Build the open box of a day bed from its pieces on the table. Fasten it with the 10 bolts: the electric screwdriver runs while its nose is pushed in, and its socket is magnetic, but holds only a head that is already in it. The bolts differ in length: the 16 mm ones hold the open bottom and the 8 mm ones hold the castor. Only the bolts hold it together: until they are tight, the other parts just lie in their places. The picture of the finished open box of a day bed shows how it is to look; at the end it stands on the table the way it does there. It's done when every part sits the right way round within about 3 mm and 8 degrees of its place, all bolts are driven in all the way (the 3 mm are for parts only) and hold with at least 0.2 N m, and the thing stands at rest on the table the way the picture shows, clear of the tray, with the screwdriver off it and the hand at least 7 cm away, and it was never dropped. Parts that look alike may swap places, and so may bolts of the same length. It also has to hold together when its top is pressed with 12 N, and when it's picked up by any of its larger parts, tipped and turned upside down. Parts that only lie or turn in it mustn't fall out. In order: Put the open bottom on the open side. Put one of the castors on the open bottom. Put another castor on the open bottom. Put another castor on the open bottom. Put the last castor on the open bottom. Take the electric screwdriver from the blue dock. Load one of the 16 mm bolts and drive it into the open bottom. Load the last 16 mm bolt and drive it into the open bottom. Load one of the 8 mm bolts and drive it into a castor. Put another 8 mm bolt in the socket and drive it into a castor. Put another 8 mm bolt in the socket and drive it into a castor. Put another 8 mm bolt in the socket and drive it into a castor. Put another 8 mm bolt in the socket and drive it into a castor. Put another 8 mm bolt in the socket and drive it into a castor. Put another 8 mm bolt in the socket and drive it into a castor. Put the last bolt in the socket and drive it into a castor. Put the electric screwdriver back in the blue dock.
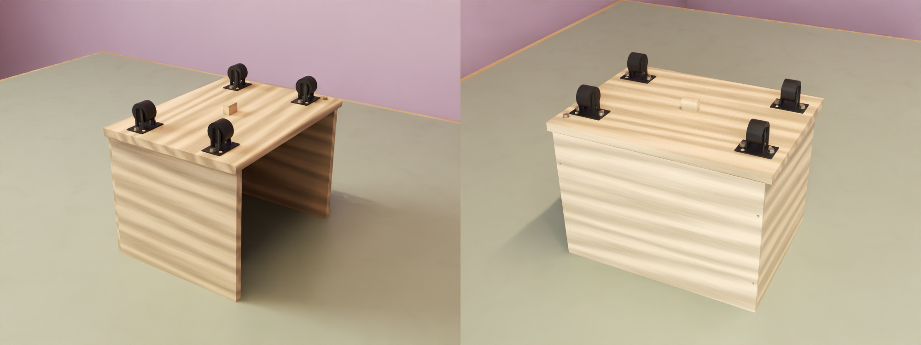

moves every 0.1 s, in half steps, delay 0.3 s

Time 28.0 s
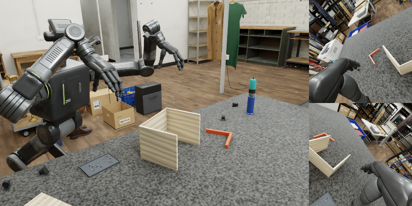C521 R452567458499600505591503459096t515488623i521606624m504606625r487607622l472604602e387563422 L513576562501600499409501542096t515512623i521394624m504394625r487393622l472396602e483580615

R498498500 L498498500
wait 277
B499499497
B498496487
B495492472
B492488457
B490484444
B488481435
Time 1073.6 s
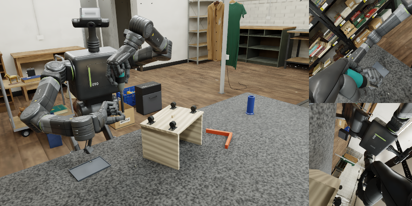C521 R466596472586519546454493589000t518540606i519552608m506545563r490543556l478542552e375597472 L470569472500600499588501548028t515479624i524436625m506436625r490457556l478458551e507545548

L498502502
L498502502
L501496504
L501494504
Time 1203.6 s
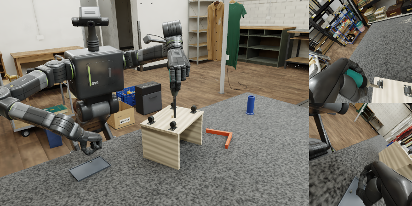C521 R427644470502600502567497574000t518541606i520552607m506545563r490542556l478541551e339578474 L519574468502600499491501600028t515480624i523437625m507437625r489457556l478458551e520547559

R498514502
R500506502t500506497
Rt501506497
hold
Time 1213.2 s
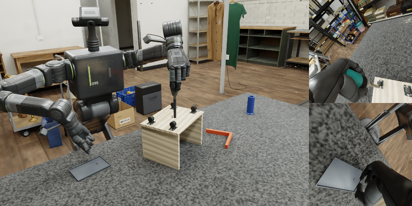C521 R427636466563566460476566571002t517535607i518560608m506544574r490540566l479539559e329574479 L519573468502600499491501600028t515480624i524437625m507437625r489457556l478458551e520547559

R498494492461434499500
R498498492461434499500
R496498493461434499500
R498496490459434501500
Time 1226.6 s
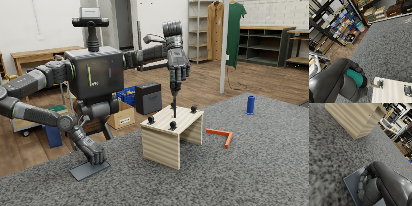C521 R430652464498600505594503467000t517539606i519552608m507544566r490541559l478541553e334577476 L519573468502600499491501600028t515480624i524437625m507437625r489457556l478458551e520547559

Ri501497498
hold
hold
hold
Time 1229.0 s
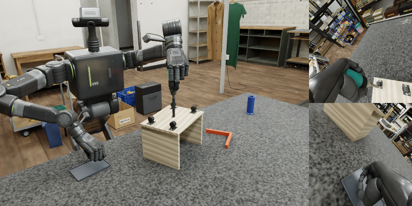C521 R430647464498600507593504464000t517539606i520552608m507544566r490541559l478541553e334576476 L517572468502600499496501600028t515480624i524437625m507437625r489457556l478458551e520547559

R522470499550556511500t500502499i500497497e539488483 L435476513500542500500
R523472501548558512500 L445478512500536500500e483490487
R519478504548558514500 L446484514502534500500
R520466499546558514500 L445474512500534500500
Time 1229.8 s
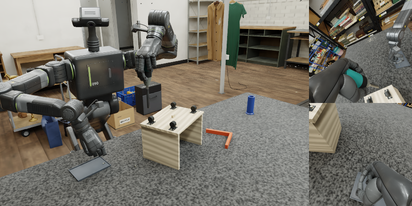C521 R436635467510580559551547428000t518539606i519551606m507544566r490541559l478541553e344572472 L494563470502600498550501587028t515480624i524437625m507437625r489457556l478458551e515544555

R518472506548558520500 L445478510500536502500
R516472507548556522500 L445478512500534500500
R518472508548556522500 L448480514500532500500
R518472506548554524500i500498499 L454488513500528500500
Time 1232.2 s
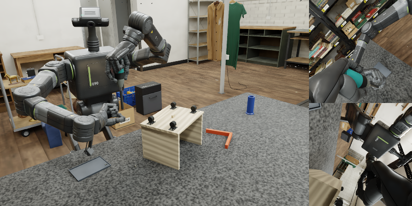C521 R466598472586520547453495588000t518540606i519551607m507544566r490541559l478541553e374576468 L470565471500600497588501548028t515480624i524437625m507437625r489457556l478458551e505548546

hold
hold
hold
Lt502474493
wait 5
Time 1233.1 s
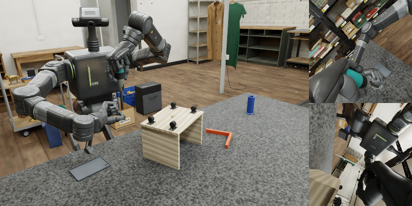C521 R466597473587519546454493589000t518540606i519551607m507544566r490541559l478541553e373576468 L469565471500600497588501548028t515480624i524437625m507437625r489457556l478458551e505548546

hold
hold
hold
hold
hold
hold
hold
Lt501474493
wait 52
Rt501505497i501495497m500500501l501500501 L501488504
Rt501510494i502491494l501500500 L503468505e490476502
R498502502e506500501 L514454515500502500500
R494516499t501506496i501496497m500500502r500500502l500500502 L540456532500504500500
R488524494501502506500t500499499i499503500r500499505 L565466551498506500500
R488550491501506520500t500495501i499508501m499500507r500500504l500499506 L587488566500506500500
R495552485500510537500i499508501r500501503 L587492566500508500500
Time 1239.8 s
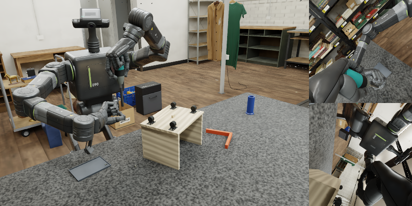C521 R466597472587519546454493589000t518541606i519550607m507544567r490542559l479541553e373577467 L470561471500600497588501548028t515480624i524437625m507437625r489457556l478458551e504544546

R504546483500516553500t500496501r500500502l500499503 L571494558500508500500
R513538485500522566500 L547496543
R519532483502528571500 L522496526
R521534483502534571500r500499501e529460500
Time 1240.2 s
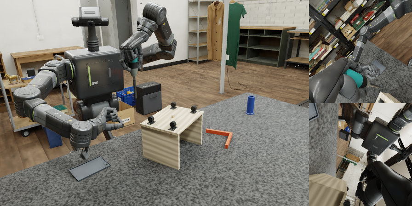C521 R464605470585529544458488590000t518537606i519557608m506543573r490541564l479540559e373577468 L485557481500600496590502544028t515480624i524437625m507437625r489457556l478458551e514545554

R523536483500538572500
R525538482499540570500
R527540484500542566500
R527544482500546562500 L501496504
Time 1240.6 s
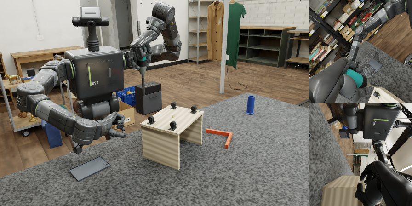C521 R467615466570564531483473595001t518535607i519559608m506544574r490541565l479539559e377572468 L491557487500600496591502542028t515480624i524437625m507437625r489457556l478458551e519546558

R526546480499552560500
R528546477499558558500
R528548477498562554500
R528550477497562548500
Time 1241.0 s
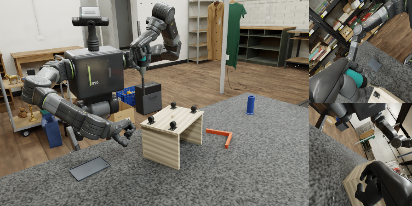C521 R471625461542589516522473594001t518535607i519559608m506544574r490540566l479539559e384566469 L491557486500600496591502542028t515480624i524437625m507437625r489457556l478458551e519546558

R524550478497558540500e537502510
R518548481496550530500
R512546489496536519500e519526504
R507534494496518509500
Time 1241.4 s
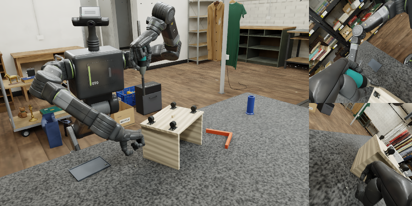C521 R475635455511599505563490577001t518535607i519559608m506544574r490540566l479539559e393562471 L491557487500600496591502542028t515480624i524437625m507437625r489457556l478458551e519546558

R502524500498508502500
R498514502
R499506504500500500500
hold
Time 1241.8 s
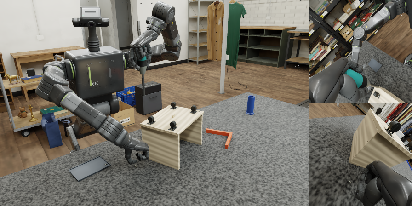C521 R477645452496600502581502558001t518535607i519559608m506544574r490540566l479539559e397566472 L491557486500600496591502542028t515480624i524437625m507437625r489457556l478458551e519546558

hold
hold
hold
hold
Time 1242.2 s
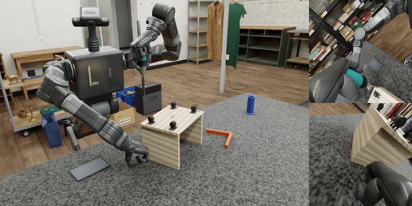C521 R477647452496600502582502557001t518535607i519559608m506544574r490540566l479539559e398567472 L491557486500600496591502542028t515480624i524437625m507437625r489457556l478458551e519546558

hold
hold
Lm499509496
hold
hold
Lm500510496
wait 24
R497500505
R494506510500498500500
R491510514500496500500
R489512517500494500500
R491514516500494500500
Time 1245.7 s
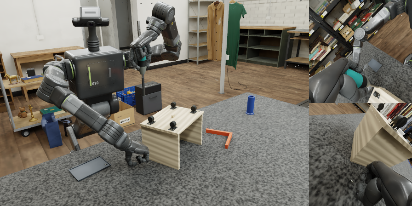C521 R477647452496600502582502558001t518535607i519559608m506544574r490540566l479539559e397567472 L491557487500600496591502542028t515480624i524437625m506437625r489457556l478458551e519546558

R494514512
R495514507
R497512505
R497508503
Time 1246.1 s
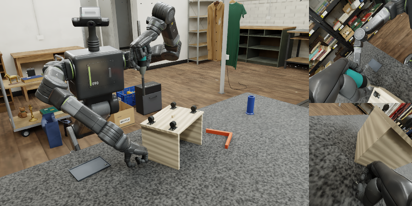C521 R475650455496600502580502560001t518535607i519559608m506544574r490540566l479539559e396568472 L491557487500600496591502542028t515480624i524437625m506437625r489457556l478458551e519546558

hold
hold
hold
hold
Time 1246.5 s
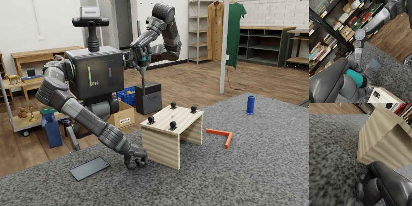C521 R475653455496600502579502561001t518535607i519559608m506544574r490540566l479539559e396570472 L491557486500600496591502542028t515480624i524437625m506437625r489457556l478458551e519546558

hold
Lt500474492
R500498502 Lm500509496
R500500502 Lt500474493
hold
Rt500504500i500496500
hold
R498500502t500504500i500495500
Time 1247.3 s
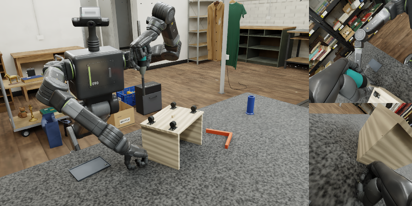C521 R475653455496600502579502561001t518535607i519559608m506544574r490540566l479539559e396570472 L491557487500600496591502542028t515480624i524437625m507437625r489457556l478458551e519546558

Rt500503500i501495500
Rt500503500 Lt501474493
Rt500503500
Rt500500499i500499499
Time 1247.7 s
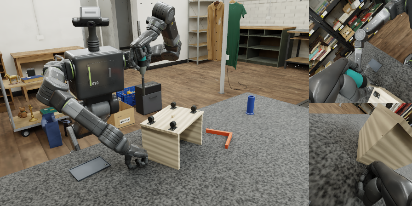C521 R475653455496600502579502561000t518539607i519555608m506543574r490540566l479539559e397570472 L491557487500600496591502542028t515480624i524437625m507437625r489457556l478458551e519546558

Rt500502498i500497498m500500498r500500497l500500498
Rm501500497
Rr500500497l501500497
Rt501503498m500500497r500500497
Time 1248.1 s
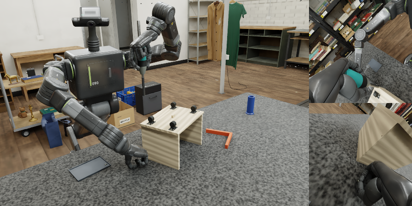C521 R475653455496600502580502561000t517540607i519553608m506543574r490540566l479539559e397570472 L491557487500600496591502542028t515480624i524437625m507437625r489457556l478458551e519546558

Rm500500497l501501498e494518499
R498498502m500500497r500501498l500501498
R498494502m500500497r500501498
R498488502l500501498
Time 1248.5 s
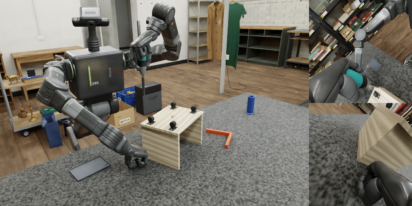C521 R475653455496600502579502561000t518540606i519553607m507544570r490540562l479539556e397570472 L491557487500600496591502542028t515480624i524437625m507437625r489457556l478458551e519547558

R498478502r500501499
R500476502t500502499l500500499
R501482504
hold
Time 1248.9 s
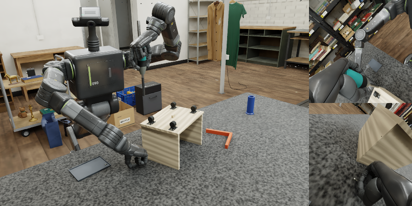C521 R475652455496600502580502561000t518541606i519552607m507544567r490541560l479541554e395571471 L491557486500600496591502542028t515480624i524437625m507437625r489457556l478458551e519546558

R498496502
hold
hold
hold
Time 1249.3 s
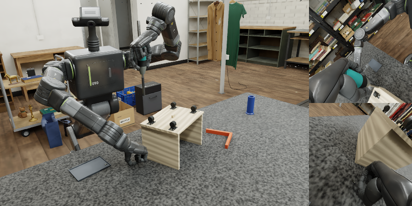C521 R475649455496600502579502561000t518541606i519551607m507544567r490542559l479541553e395569471 L491557487500600496591502542028t515480624i524437625m507437625r489457556l478458551e519546558

hold
hold
hold
hold
hold
Lt502474493
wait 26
R497498505t500501499i500499500m500500501l500500501
R492498510498502500500t500501500i500501501m500500502r500500502l501499502
R489498513498504500500t499495501i499506501m500500505r499500504l501498503
R485500516500506500500t499497501i499505501m500500504l501498503
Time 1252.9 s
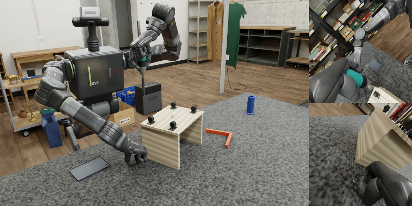C521 R475649455496600502579502561000t518541606i519551607m507544567r490542559l479541553e395569471 L491557487500600496591502542028t515480624i524437625m507437625r489457556l478458551e519546558

R487504515500506500500t500494500i499506500r500500503l500499503
R492510510t500497500m500500502r500500502
R497510505m500500502r500500502
R499512504m500500502r500499501l500500501
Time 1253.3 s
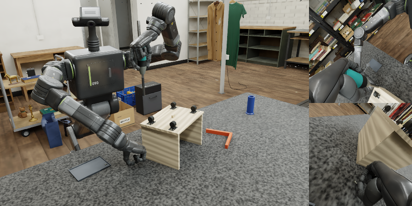C521 R473650457496600502581503559000t517538606i519556608m507543571r490541563l479539556e392568470 L491557487500600496591502542028t515480624i524437625m507437625r489457556l478458551e519546558

R500508502m500500502r500499501
Rr500499501l500501501
hold
hold
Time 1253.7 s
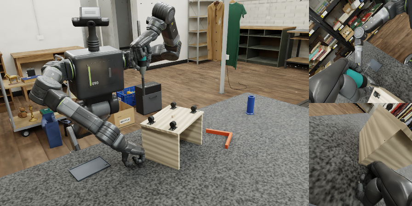C521 R472652458496600502582503557001t517535606i518559608m507543573r490541565l479538558e391568470 L491557486500600496591502542028t515480624i524437625m507437625r489457556l478458551e519546558

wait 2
R499498504
hold
R499498504
Ri500499500
Rt500504500i500496500
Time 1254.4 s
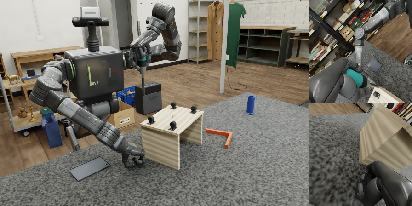C521 R472653458496600502582503558001t517535606i518559607m507543574r490540566l479539559e391569470 L491557487500600496591502542028t515480624i524437625m507437625r489457556l478458551e519546558

hold
Ri500495500
Rt500499500i500495500
Rt500499499i500499499m499500499
Rt500501498i500499498m500500497r500500497l500500497
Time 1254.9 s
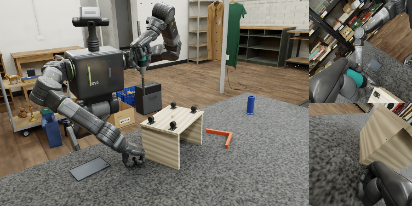C521 R472653458496600502582503558000t517538606i519557608m507543574r490540566l479539559e391569470 L491557487500600496591502542028t515480624i524437625m507437625r489457556l478458551e519546558

Ri500500499
Rt500503499i500498500m500500497r500500497l501500497 Lm499510496
Rm500500497r500500497l501501498
Rm500500497l501501498
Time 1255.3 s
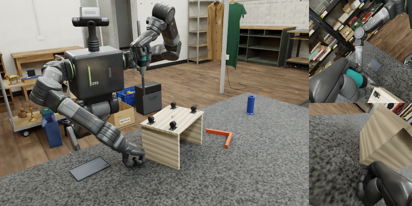C521 R472653458496600502582503558000t517538606i519554607m506543573r490540565l479539559e391569470 L491557487500600496591502542028t515480624i524437625m507437625r489457556l478458551e519546558

R498498502m500500497r500501498l500501498
Rt501502500i501498499m500500497r500501498e496514499
hold
Ri500498499r500501499l500500499
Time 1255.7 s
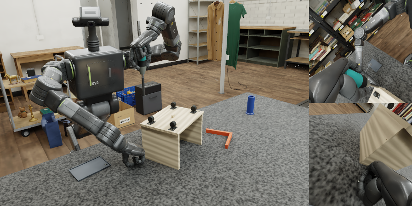C521 R472653458496600502582503558000t517539605i519553607m507544569r490540561l479540555e391569470 L491557487500600496591502542028t515480624i524437625m507437625r489457556l478458551e519546558

hold
hold
Rm500501500
R500496502
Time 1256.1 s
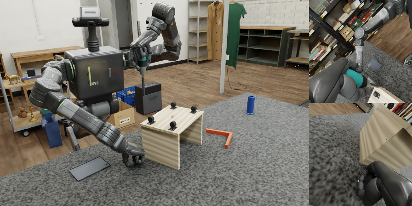C521 R472653458496600502582502557000t518540605i520553607m507544566r490541560l479541554e390570470 L491557486500600496591502542028t515480624i524437625m507437625r489457556l478458551e519547558

R500492502
R500484502t500502499
R498476502
R498478502
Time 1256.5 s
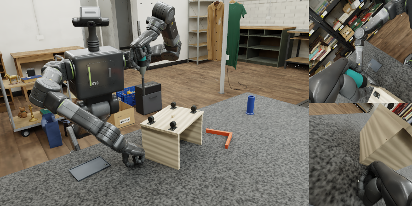C521 R472653458496600502582503558000t518540606i519553607m507544566r490542559l478541553e390570470 L491557487500600496591502542028t515480624i524437625m507437625r489457556l478458551e519546558

R498486500
hold
hold
hold
